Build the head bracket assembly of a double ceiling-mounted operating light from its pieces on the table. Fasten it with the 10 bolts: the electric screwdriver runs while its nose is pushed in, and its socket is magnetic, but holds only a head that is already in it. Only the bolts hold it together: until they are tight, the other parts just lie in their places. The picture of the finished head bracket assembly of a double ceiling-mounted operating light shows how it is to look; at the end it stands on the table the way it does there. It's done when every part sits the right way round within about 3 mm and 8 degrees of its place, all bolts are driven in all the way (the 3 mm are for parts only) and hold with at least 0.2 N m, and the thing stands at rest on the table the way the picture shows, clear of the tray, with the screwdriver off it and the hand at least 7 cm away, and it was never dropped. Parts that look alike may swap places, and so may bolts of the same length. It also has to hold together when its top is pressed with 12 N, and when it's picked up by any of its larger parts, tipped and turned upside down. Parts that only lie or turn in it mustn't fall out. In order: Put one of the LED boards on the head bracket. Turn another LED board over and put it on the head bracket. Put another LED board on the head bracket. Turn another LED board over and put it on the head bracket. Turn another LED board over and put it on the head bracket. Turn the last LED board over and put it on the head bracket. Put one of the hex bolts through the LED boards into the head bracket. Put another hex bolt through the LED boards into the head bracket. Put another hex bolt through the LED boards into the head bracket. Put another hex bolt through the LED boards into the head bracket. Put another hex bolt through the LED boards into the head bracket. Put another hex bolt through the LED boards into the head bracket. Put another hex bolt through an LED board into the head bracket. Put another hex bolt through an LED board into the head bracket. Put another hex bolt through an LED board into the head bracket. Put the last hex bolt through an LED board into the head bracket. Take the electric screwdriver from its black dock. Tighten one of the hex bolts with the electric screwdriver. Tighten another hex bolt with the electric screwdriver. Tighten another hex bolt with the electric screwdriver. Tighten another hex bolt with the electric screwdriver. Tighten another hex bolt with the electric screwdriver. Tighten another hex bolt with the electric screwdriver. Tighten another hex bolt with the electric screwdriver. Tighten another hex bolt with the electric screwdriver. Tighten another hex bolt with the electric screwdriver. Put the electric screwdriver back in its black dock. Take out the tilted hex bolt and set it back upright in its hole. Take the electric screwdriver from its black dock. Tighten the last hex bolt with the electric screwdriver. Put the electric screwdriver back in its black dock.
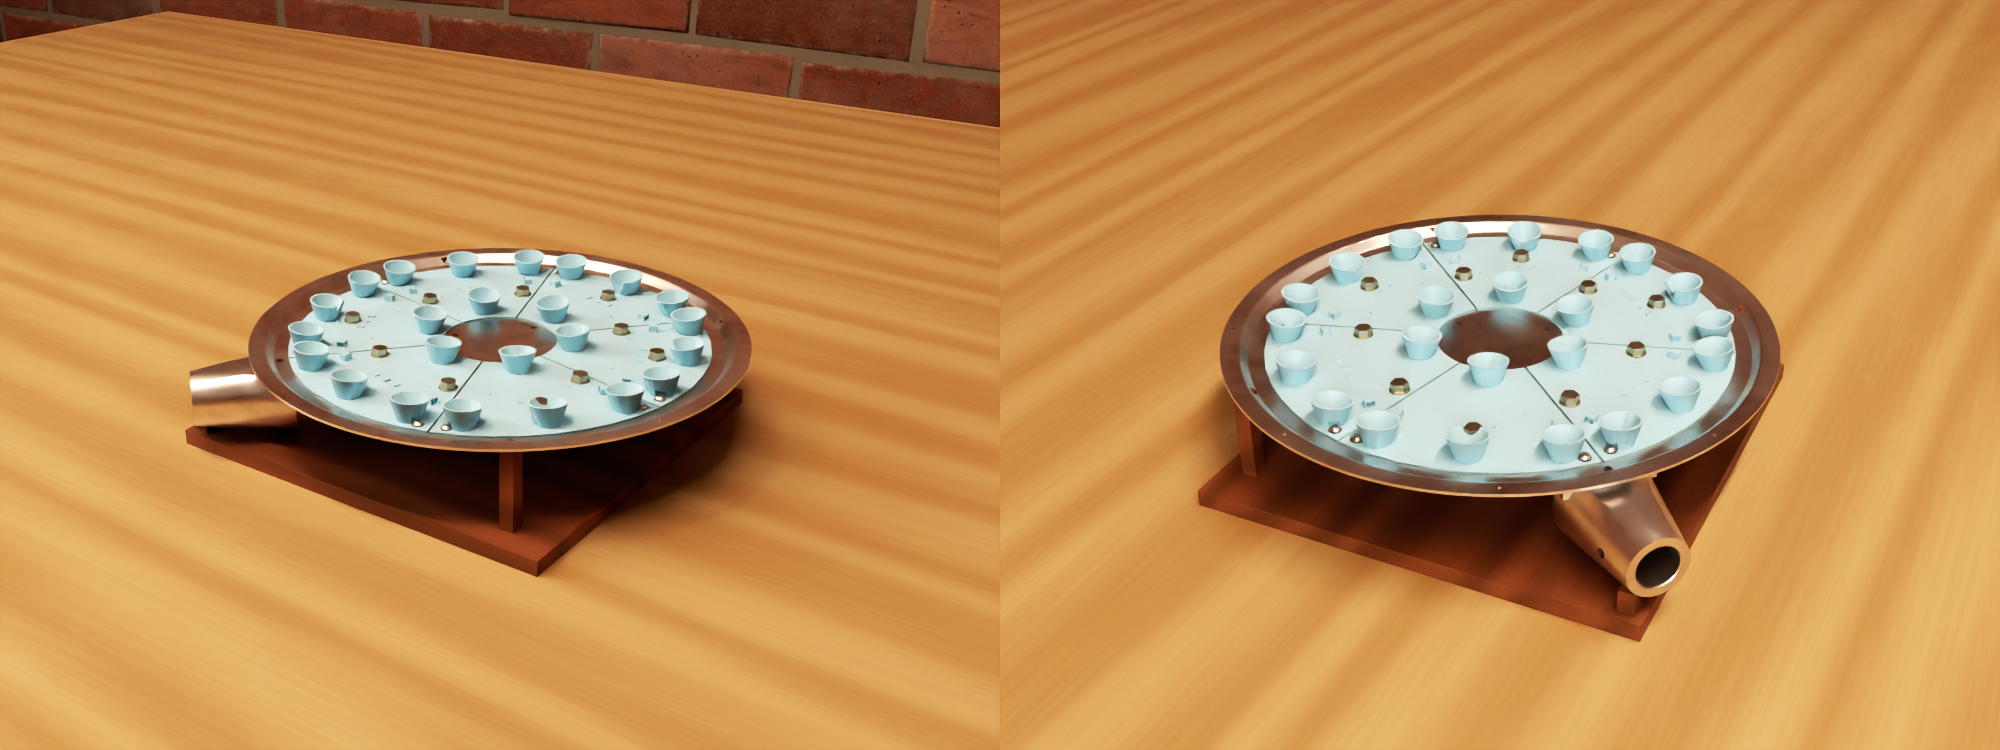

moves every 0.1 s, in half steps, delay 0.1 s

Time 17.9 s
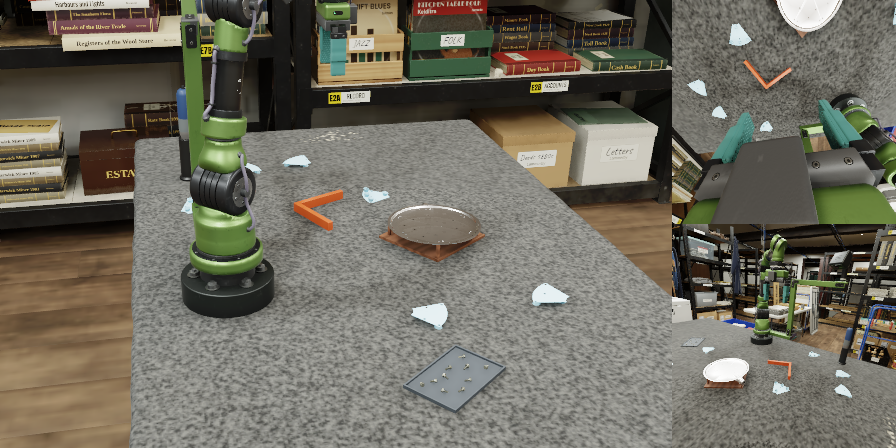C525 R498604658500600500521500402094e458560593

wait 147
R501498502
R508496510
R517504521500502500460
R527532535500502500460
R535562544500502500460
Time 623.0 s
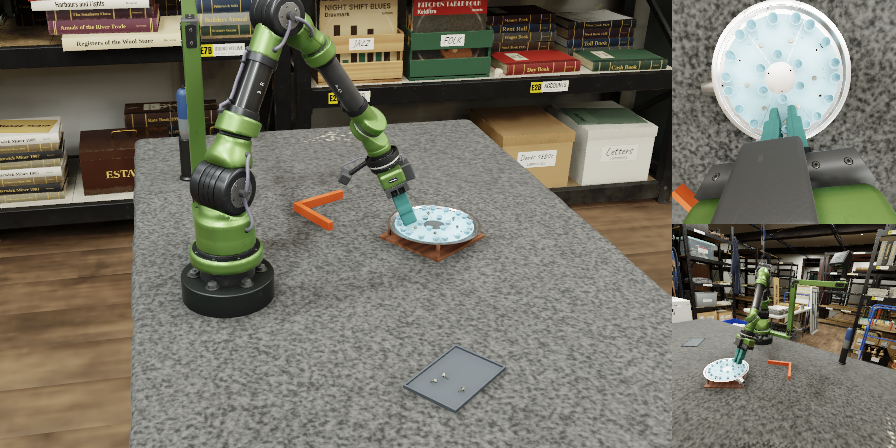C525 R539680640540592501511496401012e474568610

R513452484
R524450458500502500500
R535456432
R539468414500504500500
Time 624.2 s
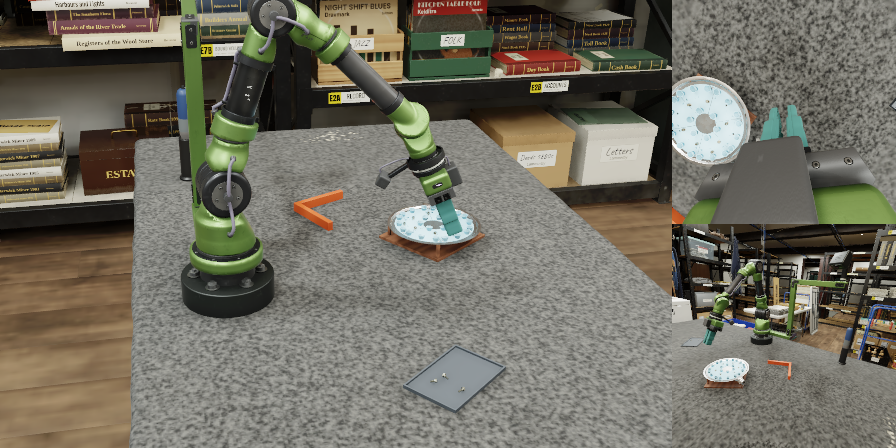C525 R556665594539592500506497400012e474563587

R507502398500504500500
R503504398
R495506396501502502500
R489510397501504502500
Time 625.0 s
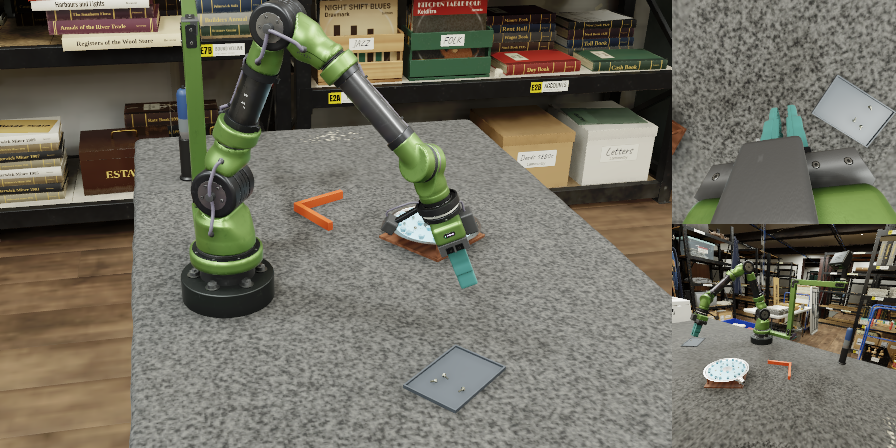C525 R555668550538592500501499400012e477565572

R471518404499502503500
R465524406501504502500
R462532410
R463542422500502500500e513520458
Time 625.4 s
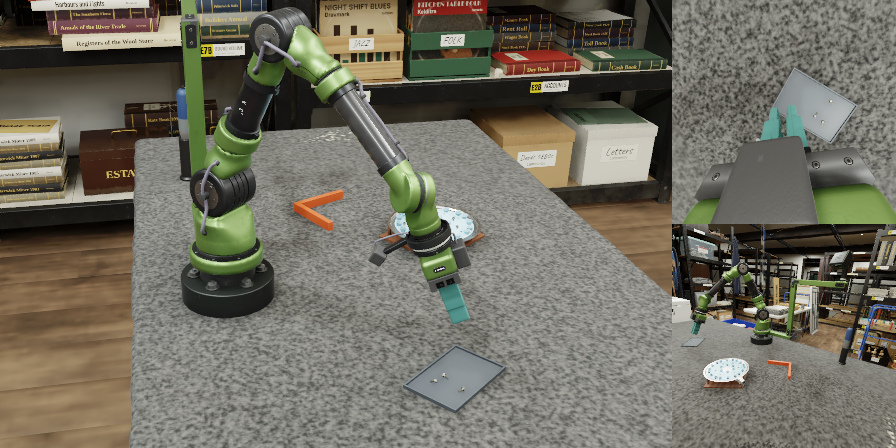C525 R549672529538593499499500400012e479567562

R469550437500502500500e526524468
R479548457498502501500
R489540478
R497524493e513512490
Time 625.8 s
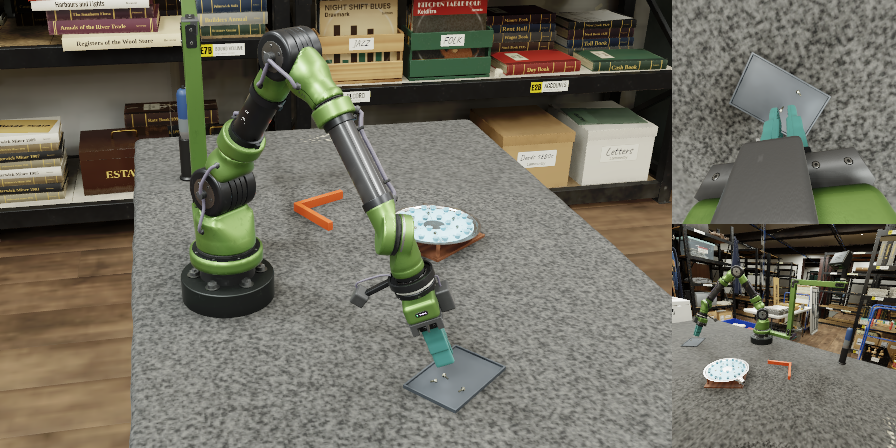C525 R542682515538593499497500400012e483572553

hold
R501502502
R500500500
hold
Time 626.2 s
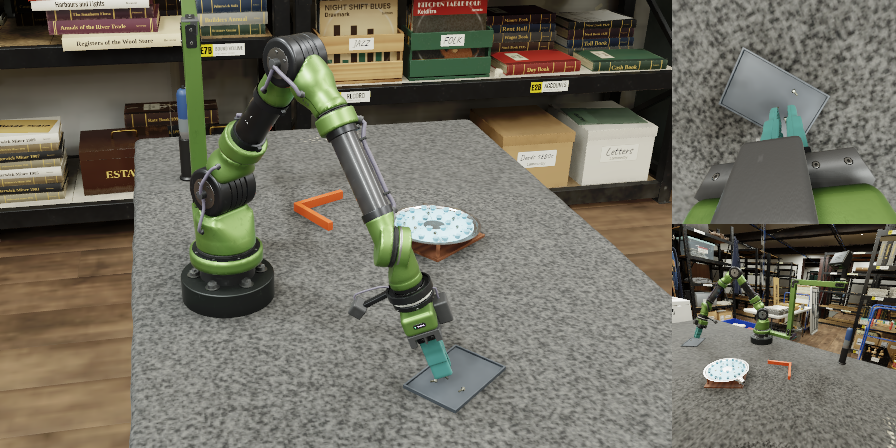C525 R542685514537593498497499400012e484574552

hold
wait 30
R500500500500502496500
R500500500500506489500
R500502500500508483500
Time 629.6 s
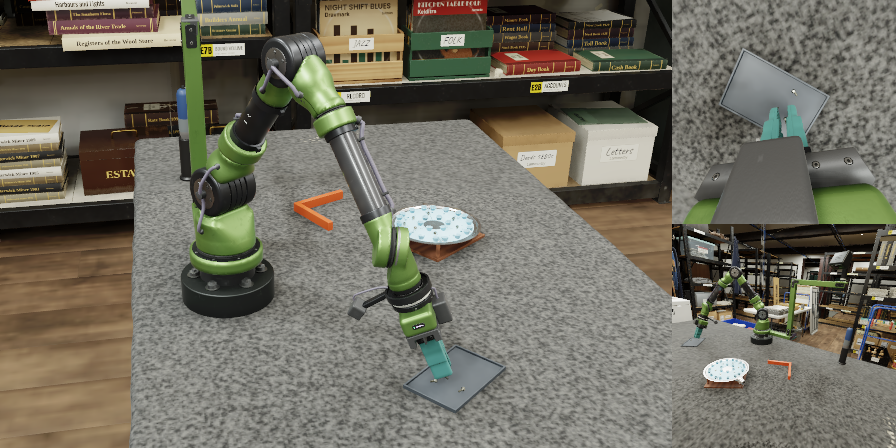C525 R542685514540592498496499400012e484574552

R500502500499510477500
R497502499497510477500
R497502499498508484500
R499506498498504490500
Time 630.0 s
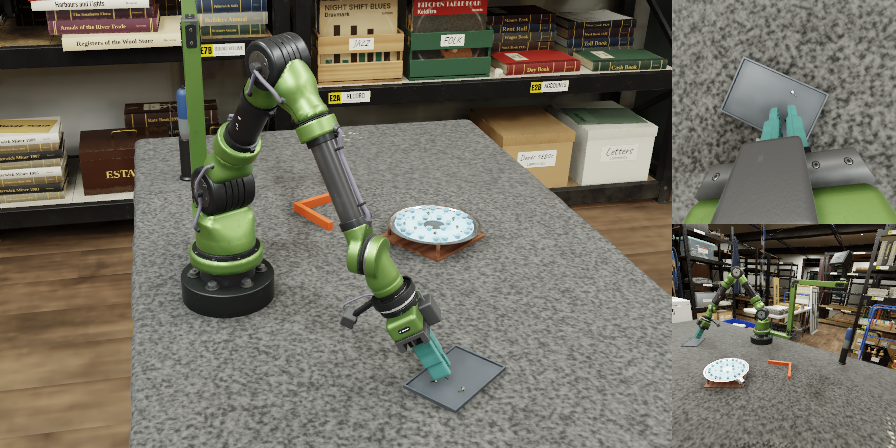C525 R541686514553585493489499401012e478573547

R502510499
R502510499
R500510500
R500506500
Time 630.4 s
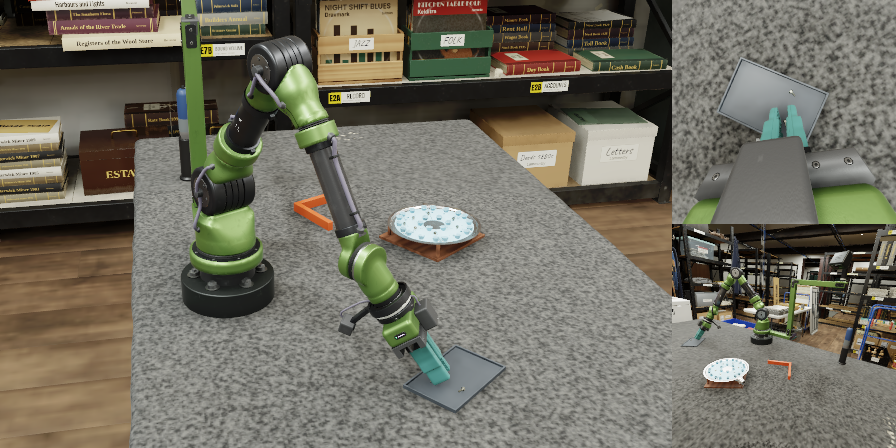C525 R541687513555583492488499401012e479574546

hold
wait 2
Re507500506
hold
hold
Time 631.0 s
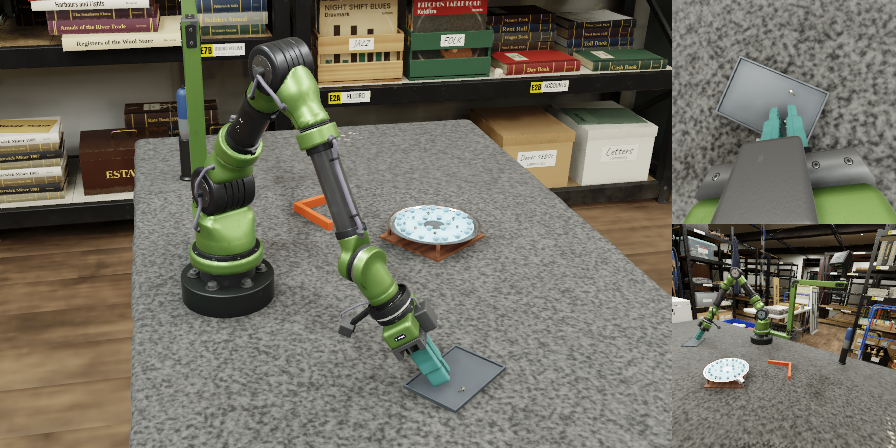C525 R541688513555583493488499401012e480574546

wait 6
R500502500
R502502499
R502502499
hold
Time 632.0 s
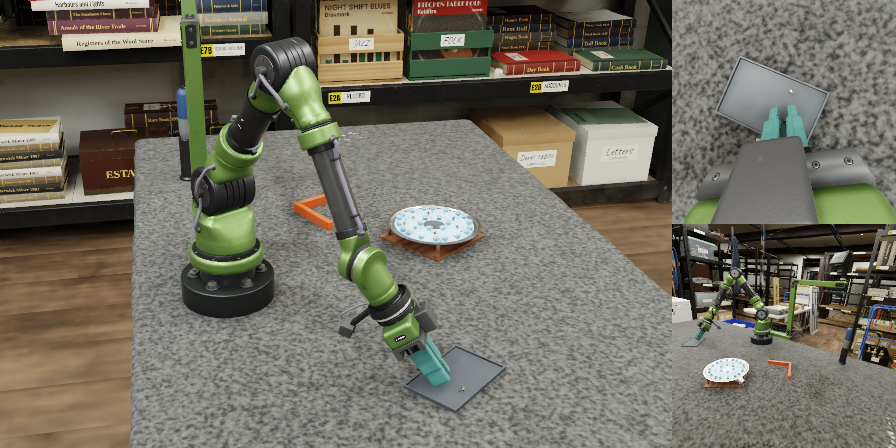C525 R541688513555583492488499401012e480575546

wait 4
R500500500500500500497
R500500500500500500507
hold
hold
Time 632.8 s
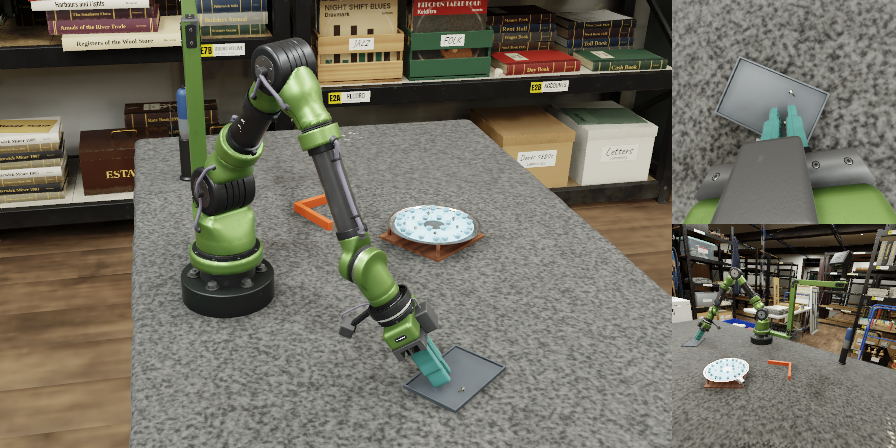C525 R542688513555583493488499401010e480575546

R500500500500500500497
hold
hold
hold
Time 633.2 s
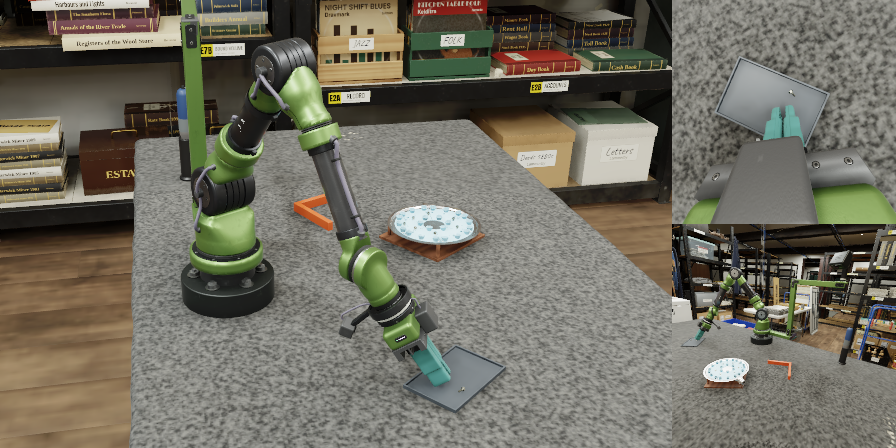C525 R542688513555583493488499401007e480575546

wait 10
R500498500
R500488500e501492514
R502474506500498500500
R511460522500490500500e502480542
R521454543500480500500
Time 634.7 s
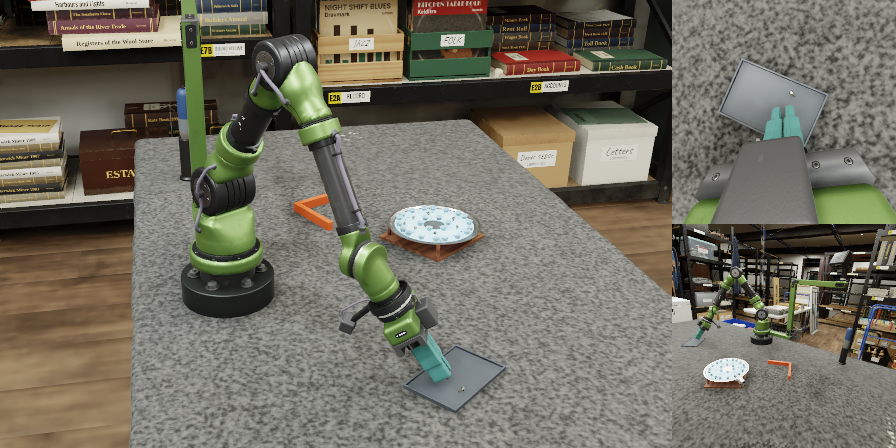C525 R542686514555583493488499401007e480573549

R532456569500468500500
R533462588500460500500
R534468601500456500500
R532474603500456500500
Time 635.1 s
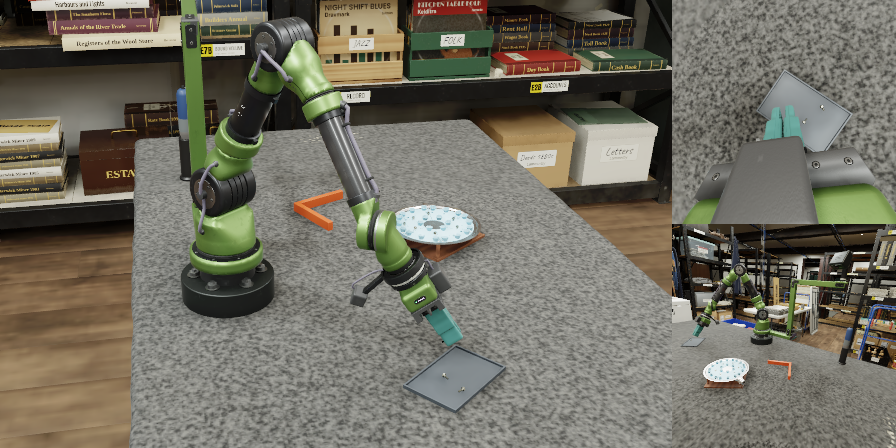C525 R548676528556583505510499401007e479569558

R526480608502454499500
R518482611502454499500
R513488609500454500500
R508492607500454500500
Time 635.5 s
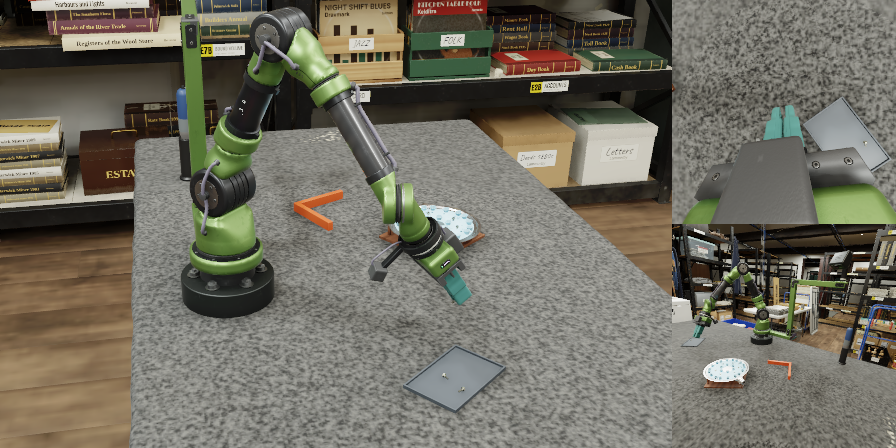C525 R553671551551583523543499410007e478567564

R503492606502454499500
R498494604502454499500
R492498604500454500500
R486502605500454500500
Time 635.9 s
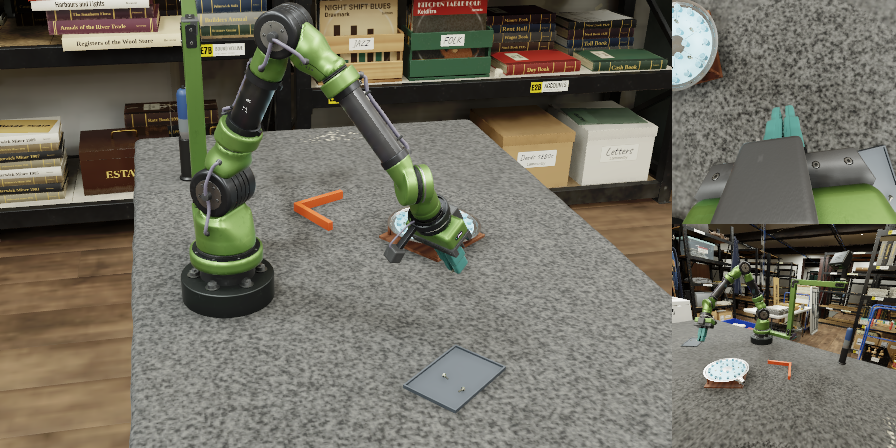C525 R554670574540583540571499430007e480566568

R480500602500454500500
R476496602500454500500
R471494602501454502500
R467496601503454501500
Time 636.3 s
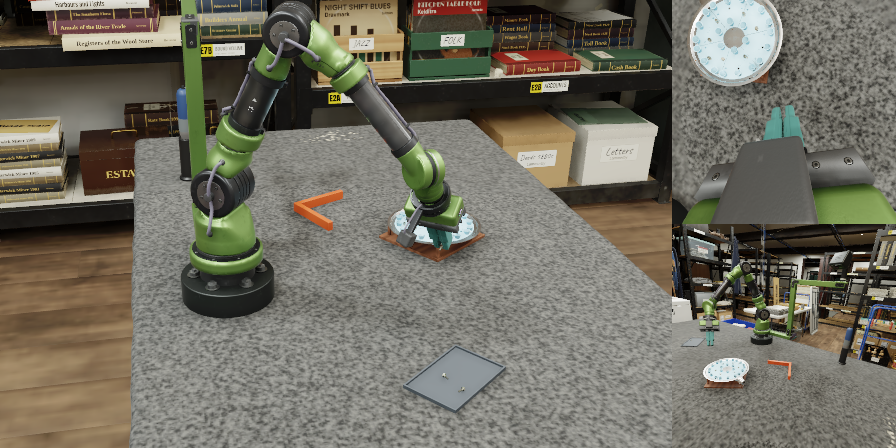C525 R550670597524583550591499459007e482566572

R463498601502454499500
R457496599500454500500
R453496594500454500500
R448498592500454500500
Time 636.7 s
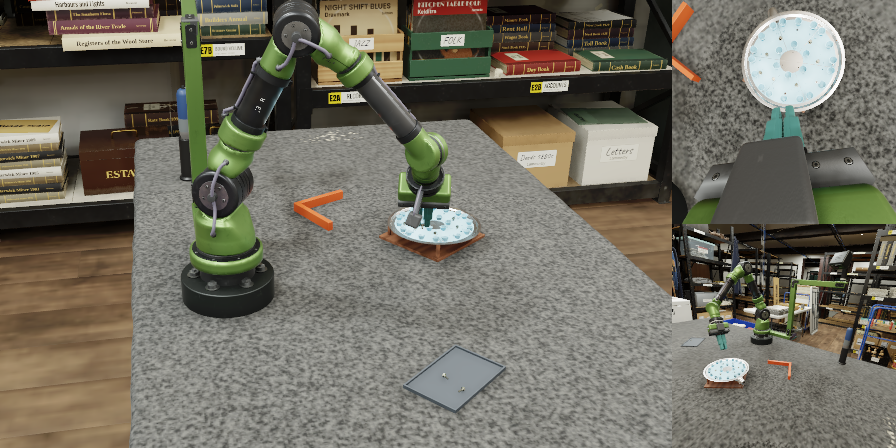C525 R542669619505583556600499493007e484567576

R443500589500454500500
R440500586503452501500
R436500582503452501500
R430502577500454500500e511506534
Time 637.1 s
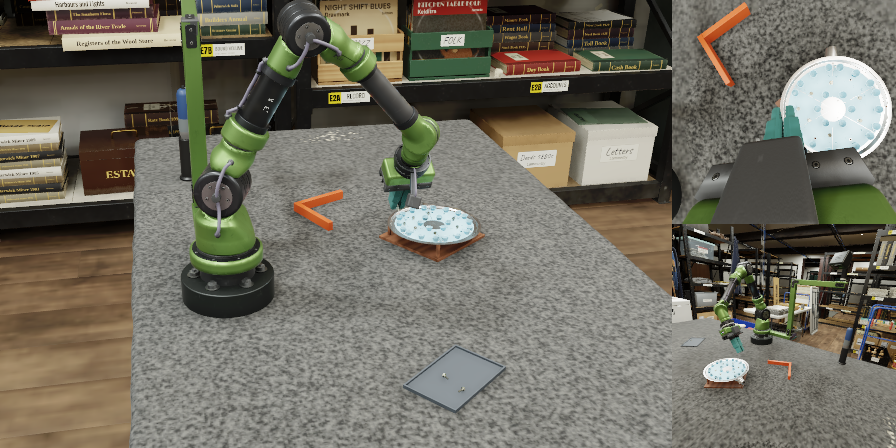C525 R530669638485583554596499528007e487568581

R426502573500452500500
R425504571500452500500
R423504567500452500500
R423504565500452500500
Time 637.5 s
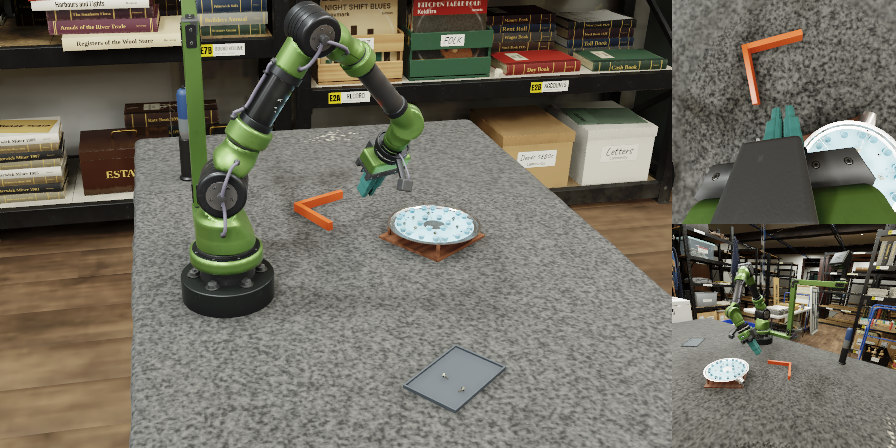C525 R514669655467583545580500560007e490570589

R418508560500452500500
R414512554501452502500
R409516547503452501500
R409520541502452499500
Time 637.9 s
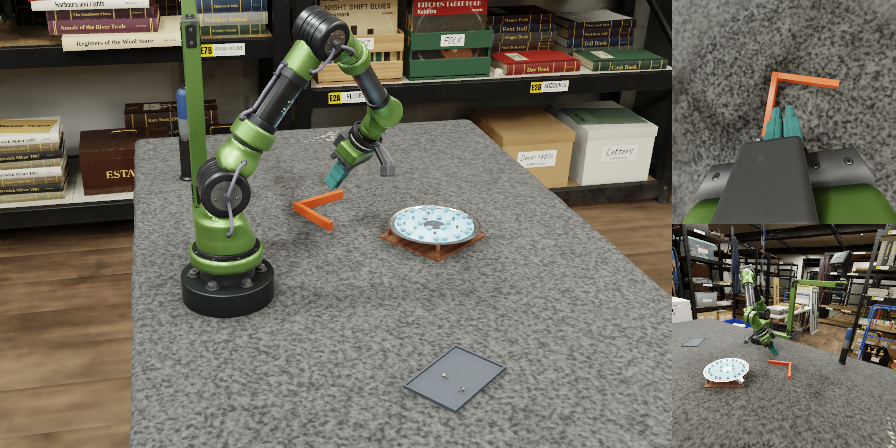C525 R496671668452583530553500585007e494574598

R417532535500456500500
R433542527500464500500
R458540514500478500500
R481530506500490500500e503516525
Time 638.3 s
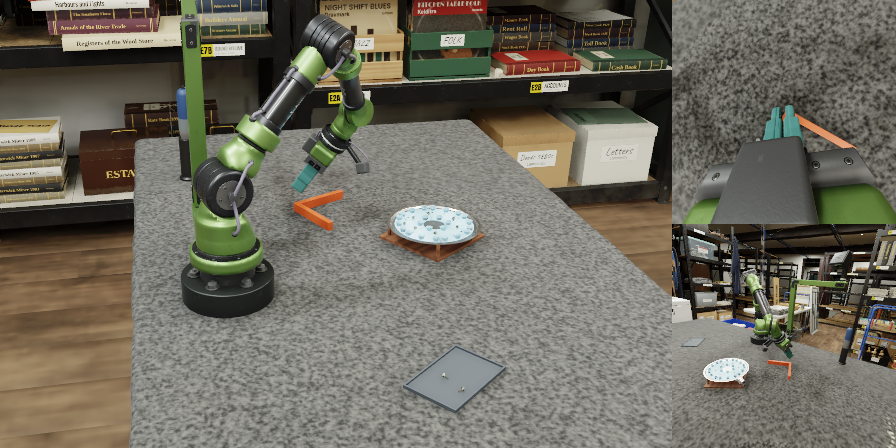C525 R478678675445583513522500598007e496581610

R494516502
hold
hold
R502500499
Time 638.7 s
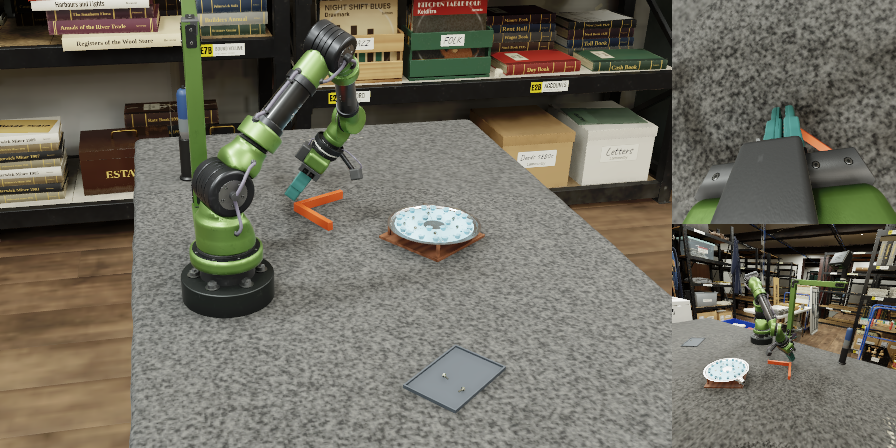C525 R475682676445583510518500598007e497583613

hold
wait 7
R500504500
R498508501500496496500
R496512501500492494500
